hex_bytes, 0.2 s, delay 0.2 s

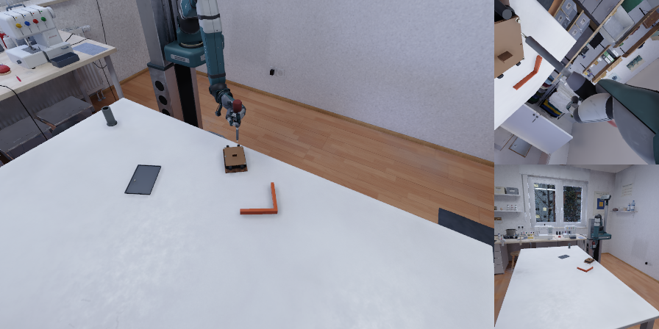R -50 587 801, -23 1 -97, 97 -7 -23, 0, tips 35 65 102, 20 40 64, 6 40 63. Base. Camera 780, 1 71 70, 100 -2 0

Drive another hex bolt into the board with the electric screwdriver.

83D8B48E17FC7F77F1FFF800800800800800800800800800800800800
